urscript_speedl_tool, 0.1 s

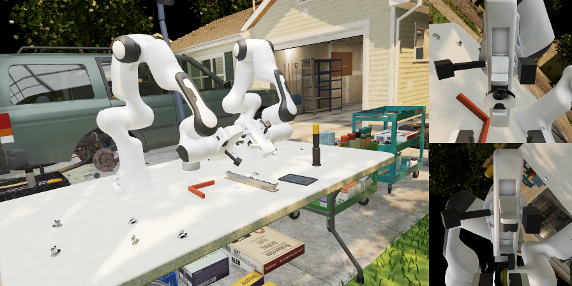R 84 244 1280, 79 1 61, -44 71 56, 11. L 128 250 1323, -78 0 -62, -44 -71 55, 42. Camera 447, -1 19 98, 100 8 0

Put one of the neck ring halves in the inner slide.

speedl(in_tool([-0.003, 0.002, 0.006, 0.00, 0.00, 0.00]), a=5) # right
rq_move(231) # right
speedl(in_tool([0.000, 0.000, 0.003, 0.00, 0.00, 0.00]), a=5) # left
rq_move(121) # left
